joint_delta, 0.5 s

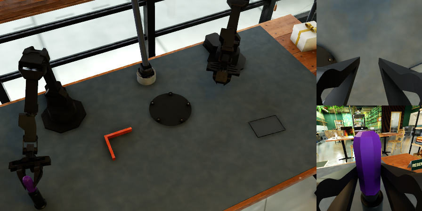R joints -36 5 137 150 48 18, 475 -676 158, 96 -23 -13, -24 -97 0, 30. L joints 41 -3 109 0 74 0, 311 252 143, 0 0 -100, 65 76 0, 30. Camera 1222 -504 1310, -59 28 -76, 43 90 0

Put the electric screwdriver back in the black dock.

R498514505515525485490
